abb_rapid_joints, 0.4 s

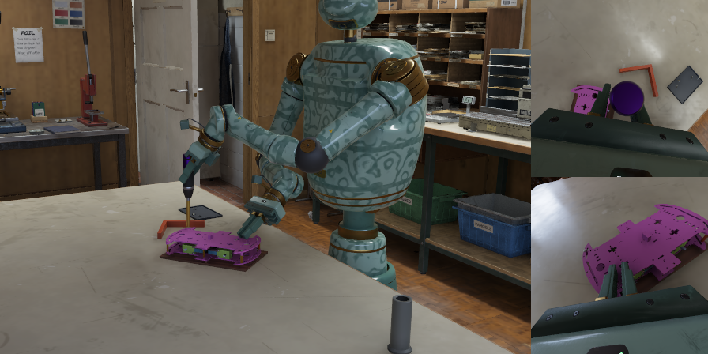R joints 23 15 -73 103 -9 -78 -89, 412 22 64, 81 22 -55, 26 -97 0, 9. L joints 58 -3 -62 81 63 -90 43, 514 -139 203, 36 -42 -83, -76 -65 0, 32. Torso joints 365. Base. Camera 1194 1558 626, -47 -85 -23, -88 48 1
T_ROB_R: MoveAbsJ [22.6,15.3,-73.1,102.6,-8.6,-77.6,-89.0], vmax, fine, tool0;
T_ROB_R: g_MoveTo 9.4;
T_ROB_L: MoveAbsJ [58.3,-3.2,-61.7,80.7,62.7,-90.2,43.4], vmax, fine, tool0;
T_ROB_L: g_MoveTo 31.8;
Set_torso [364.7];
Set_base [0.0,0.0,0.0];

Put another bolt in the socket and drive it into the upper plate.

T_ROB_R: MoveAbsJ [22.8,15.3,-73.0,102.2,-8.0,-77.5,-89.2], vmax, fine, tool0;
T_ROB_R: g_MoveTo 9.7;
T_ROB_L: MoveAbsJ [57.9,-3.2,-61.9,79.9,62.2,-89.2,42.7], vmax, fine, tool0;
T_ROB_L: g_MoveTo 0.0;
Set_base [0.0,0.1,0.0];
